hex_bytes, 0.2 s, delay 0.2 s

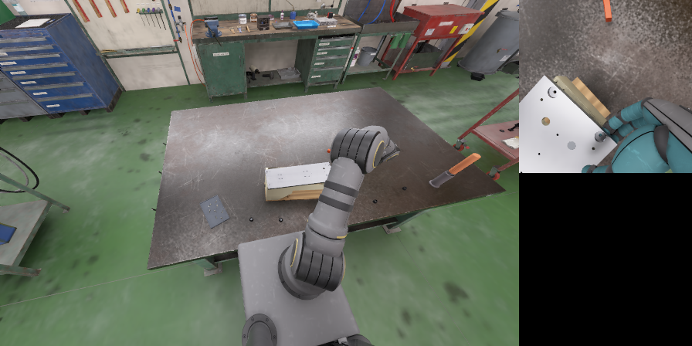R 324 617 432, -86 51 -1, 51 86 6, 31, tips 13 21 104, 18 64 105, 4 64 105. Base. Camera 1551, 0 81 59, 100 0 0

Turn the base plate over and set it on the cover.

80A7FB8187737EB8207F68007E77FA7FB8168027FE81D802800800800
